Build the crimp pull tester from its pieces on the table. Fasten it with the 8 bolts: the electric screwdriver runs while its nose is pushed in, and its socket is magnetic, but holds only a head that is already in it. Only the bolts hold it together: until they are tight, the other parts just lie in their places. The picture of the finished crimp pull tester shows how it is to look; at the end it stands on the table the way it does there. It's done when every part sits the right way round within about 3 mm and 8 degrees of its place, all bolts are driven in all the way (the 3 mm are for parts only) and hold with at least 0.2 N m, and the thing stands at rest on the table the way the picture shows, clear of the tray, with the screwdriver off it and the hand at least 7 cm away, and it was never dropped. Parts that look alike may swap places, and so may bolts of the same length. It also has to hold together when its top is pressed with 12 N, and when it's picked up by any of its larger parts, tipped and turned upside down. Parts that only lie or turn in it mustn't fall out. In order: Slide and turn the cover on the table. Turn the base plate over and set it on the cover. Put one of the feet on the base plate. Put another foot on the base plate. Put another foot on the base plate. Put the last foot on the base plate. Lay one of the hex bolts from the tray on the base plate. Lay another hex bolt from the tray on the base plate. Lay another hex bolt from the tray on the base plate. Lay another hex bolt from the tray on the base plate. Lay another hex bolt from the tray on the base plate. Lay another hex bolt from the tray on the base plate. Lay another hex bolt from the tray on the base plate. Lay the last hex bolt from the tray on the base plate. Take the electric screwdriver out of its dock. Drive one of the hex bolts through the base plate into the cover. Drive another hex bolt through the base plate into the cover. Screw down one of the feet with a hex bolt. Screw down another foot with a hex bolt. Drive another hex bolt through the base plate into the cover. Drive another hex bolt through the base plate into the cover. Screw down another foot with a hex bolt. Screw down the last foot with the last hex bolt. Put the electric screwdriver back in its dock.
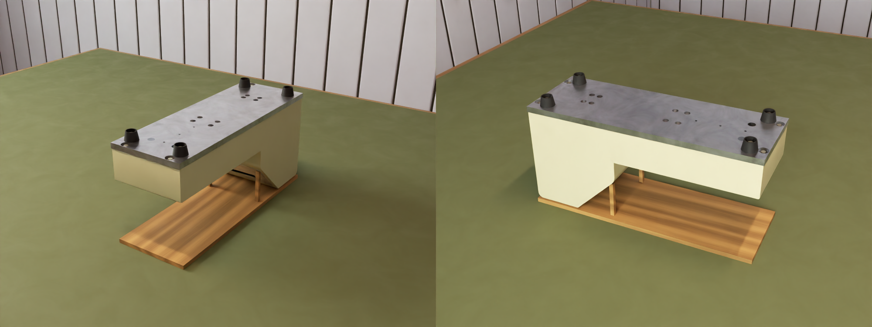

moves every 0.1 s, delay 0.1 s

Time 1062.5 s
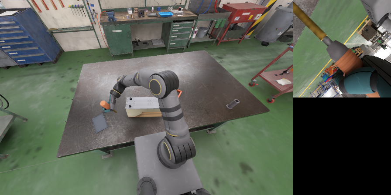C554 R434630319414525456550540423000t530555585i516530560m504529559e513568313

R516528483552436518500
R517525486548435526500
R517523489539437531500
R517520493529441532500
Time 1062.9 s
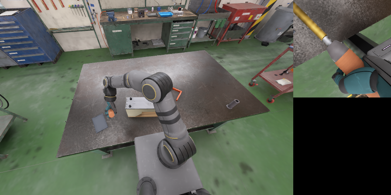C554 R440640312448544427565576500000t530555585i516530560m505529559e510564306

R517519496520446531500i502508486
R516517499513451528500
R515515501508456525500m500510488
R513513503504460521500
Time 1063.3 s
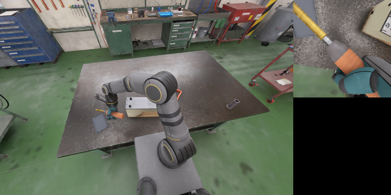C554 R446646310477549416525586544000t531555585i517530560m505529559e512562305

R511511504501465518500
R510509505500471514500m499510488e501508511
R508507504499477511500
R506504503500485507500
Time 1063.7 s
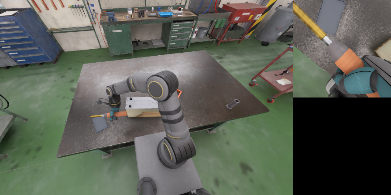C554 R450651311503549413486586548000t531555585i517530560m505529559e514564309

R503501502500491504500t498504498
hold
R501499501
hold
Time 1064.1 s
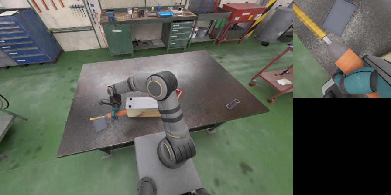C554 R452652312512549414474585545000t530555586i517530560m504529559e514566311

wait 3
R501500501500498500500
R503501502501492499500m501510488
R505504505501482498500
R508507509503469496500
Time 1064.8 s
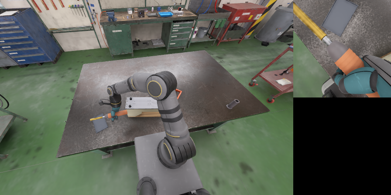C554 R452653312515549414473586544000t530555586i517530560m504529559e513566311

R510511515504453494500
R510512522507438493500
R508511529509426492500
R503508535512418494500
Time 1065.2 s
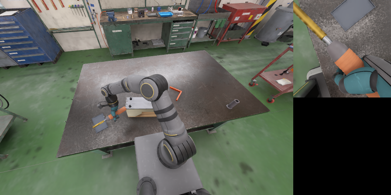C554 R456656317553550431461586532000t530555586i517530560m505529559e506573314

R496503539514412496500i501508486e470507481
R487497542515406499500m499510488
R477490544515403503500
R468484541513404506500
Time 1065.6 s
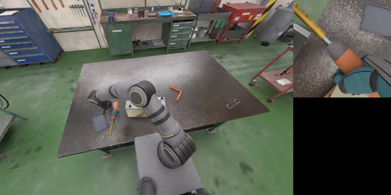C554 R456658334584550522450586494000t530555586i516530560m505529559e496575308

R463480534510411508500
R463479525508424509500
R466480516505439508500
R473483509503455507500
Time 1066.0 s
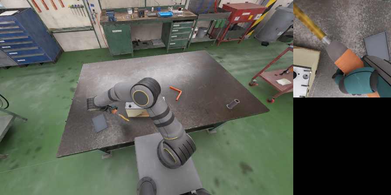C554 R442652347524549584466585461000t530555586i516530560m504529559e503566305

R480487506501469505500
R489491503500481503500
Rm501510488
hold
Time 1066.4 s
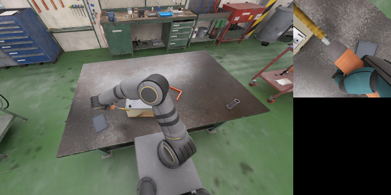C554 R434649349493547588476585452000t530555586i516530560m504529559e507565305

hold
Ri502508487
hold
Rt498503498
R501499500499500500500
hold
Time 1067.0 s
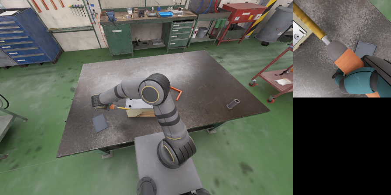C554 R434648349490547587478585452000t530555585i517530560m505529559e507564305

hold
hold
hold
Rm500510488
hold
hold
hold
Rm499510488
hold
hold
hold
hold
hold
hold
Rm501510488
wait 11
Rm499510488
hold
R499499503
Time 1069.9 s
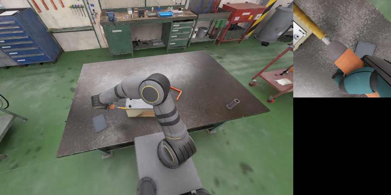C554 R434648349490548587478584451000t530555585i517530560m504529559e508564305

R494502511
R488505521
R483509530499501500500
R481511533499501499500
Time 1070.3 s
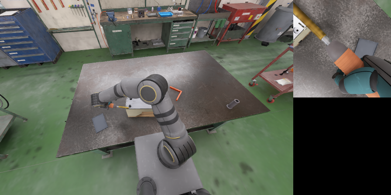C554 R431649353490548587478584451000t530555585i517530560m504529559e506566307

R484513529m501510488
R488514520
R494510511t499503498i502508486
hold
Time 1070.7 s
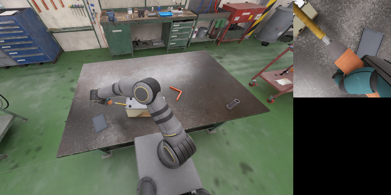C554 R426654361491549587478584451000t530555585i517530560m505529559e501575312

hold
R501499500
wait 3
R501500500
R501501500
R501502500
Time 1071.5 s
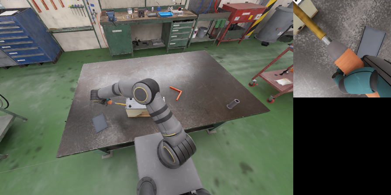C554 R425655362491548587478584451000t530555585i517530560m505529559e500576313

R501502500
R501502500m499510488e500503503
R501502500
R501502500
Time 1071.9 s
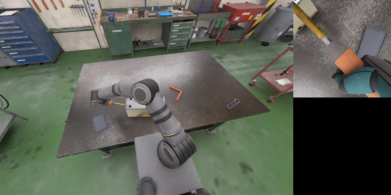C554 R425656362491548587478584451000t530555585i517530560m504529559e500577314

R501502500
hold
R501498500i501508486
hold
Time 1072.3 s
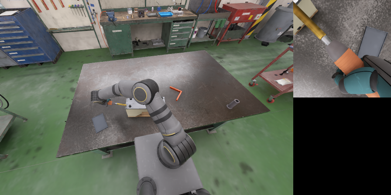C554 R425657362491548587478584451000t530555585i517530560m504529559e500578314

Rt498504498m501510487
hold
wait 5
R500497500500500501500
R498494500m500510488
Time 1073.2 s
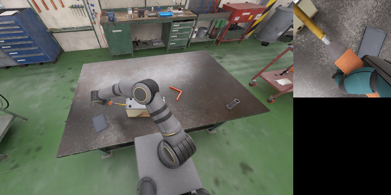C554 R425656362491548587478584451000t530555585i516530560m505529559e500577314

R495492499
R491493498
R490497494
R493500490
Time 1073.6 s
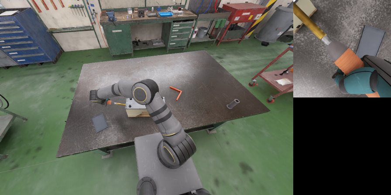C554 R423655362491548587477584451000t530555585i516530560m505529559e499577313

R497502487
R500503485
R501503487i502508487
hold
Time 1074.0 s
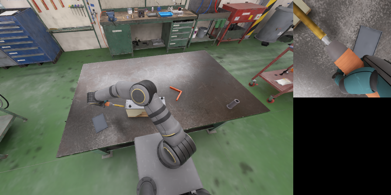C554 R421656358491548587477584451000t530555585i516530560m505529559e497577312

hold
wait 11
R502498500i502508486
hold
R503498499
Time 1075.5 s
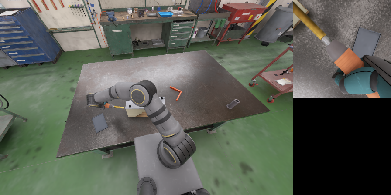C554 R422656356491548587477584451000t530555585i517530560m505529559e498577311

R504498499
R504499499
R504499500t498503499
R503500500
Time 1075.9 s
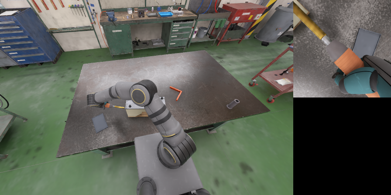C554 R422656356491548587477584451000t530555585i517530560m505529559e498576311

hold
R502500500
R501500500
R501501500
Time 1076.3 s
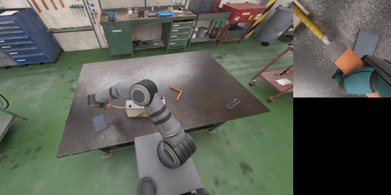C554 R423656356491548587477584451000t530555586i517530560m505529559e498576311

R501501500t498504498
hold
hold
Rt498504497
hold
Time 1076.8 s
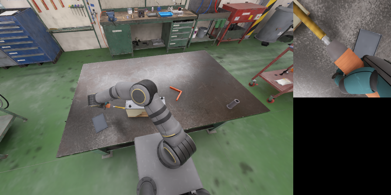C554 R423657356491548587477584451000t530555585i517530560m505529559e498576311

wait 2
Rm499510488
hold
R501502501499500497500
R500508501499500492500
R500513500500500488500m500510488
R500517500500500485500
R500517500500500485500
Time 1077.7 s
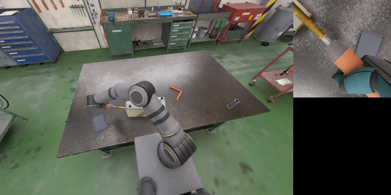C554 R423659356494549587483585451000t530555585i517530560m504529559e495579312

R501518500500500484500m501510488
R502514500500500488500
R502508499500500492500
hold
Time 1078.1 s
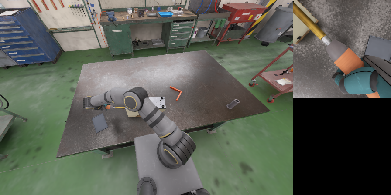C554 R423666356503549587499587451000t530555585i517530560m505529559e488589311

hold
Ri501508486
hold
hold
Rt499503499
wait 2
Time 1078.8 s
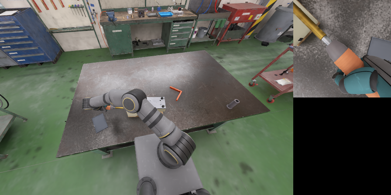C554 R423666356504549587500587451000t530555585i516530560m505529559e488589311

R502498500501500500500
R502496501508500500500
R502494502516501500500
R502492502522501500500
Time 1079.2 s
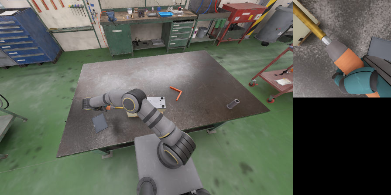C554 R423666356504547588500588453000t530555586i516530560m505529559e488589310

R502490502525501500500
R501490501526501501500t499503497i502508486
R501490501526501501500m500510488
R502490500526501501500
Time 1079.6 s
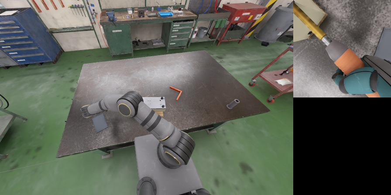C554 R423663358506522597500597478000t530555586i516530560m505529559e484587304

R502490500526501500500t498503498
R502490499526502500500
R502491499524501500500
R501493498517501501500
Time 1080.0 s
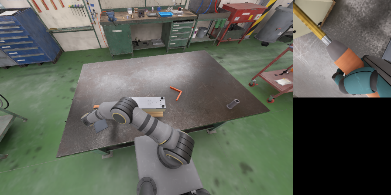C554 R424659358508493599500600507000t530555585i517530560m505529559e479590298

R501496499
R501498500503500500500
R502499500
R502499500t499503499
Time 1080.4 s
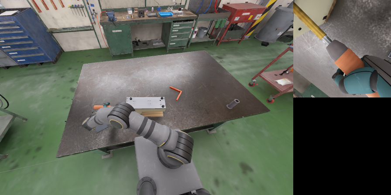C554 R424657357509478597499598522000t530555585i517530560m505529559e476592295

hold
hold
hold
hold
Re493498479
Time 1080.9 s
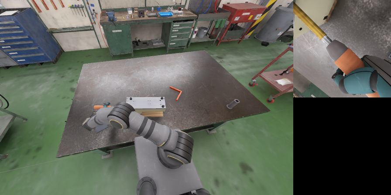C554 R424657357508478597499598522000t530555586i517530560m505529559e476592295

Rt498504498
hold
hold
hold
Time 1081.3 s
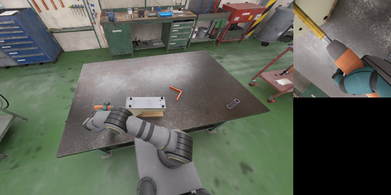C553 R424657357508478597499598522000t530555586i517530560m505529559e475592290

hold
hold
Rm499510488
hold
hold
hold
hold
hold
Rm501510488
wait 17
Rm499511489
Rt498504497
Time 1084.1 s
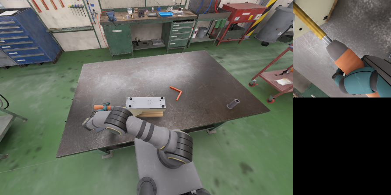C554 R424657357508478597499598522000t530555586i517530560m505529559e475591289

R500495501
R497484501500500501500m500510488
R494473500500501503500
R495465500501504509500
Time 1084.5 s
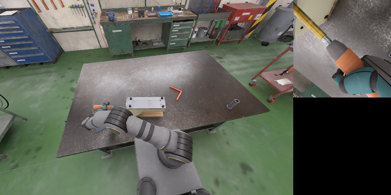C554 R423654357508478597499597522000t530555585i517530560m504529559e475591289

R498464500502506514500
R502466500503508518500
R505469499503509520500
R508472498503509521500t498503499i501508487
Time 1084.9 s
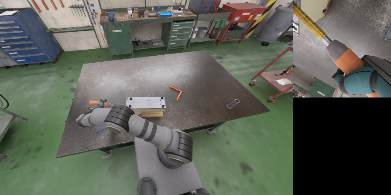C554 R423642357520477595483595526000t530555585i517530560m504529559e478584288

R511475497504510521500m501510488
R513477496504510521500
R515478496504510520500
R517478496503509521500t499503498i502508487
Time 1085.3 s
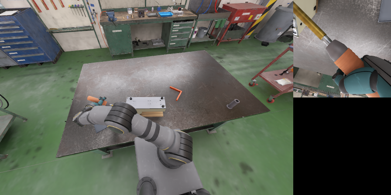C554 R427635356533479592467589532000t530555586i516530560m505529559e480580287

R518478496503509521500
R519479495503509521500
R520480494503510521500
R521482493503510521500
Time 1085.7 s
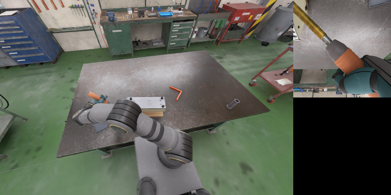C554 R433629354546485587451577540000t530555585i517530560m505529559e484573285

R522483492503510521500
R523484491504509521500m500510487
R523485490504509521500
R523488490504509521500
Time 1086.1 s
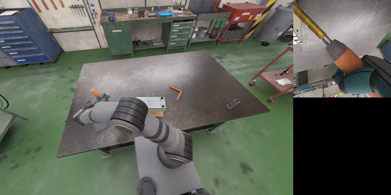C554 R440624351558494581439562549000t530555585i517530560m505529559e489567283

R523490489503510521500
R524493488503510521500
R525494487503510521500m499510487
R525496486503509520500
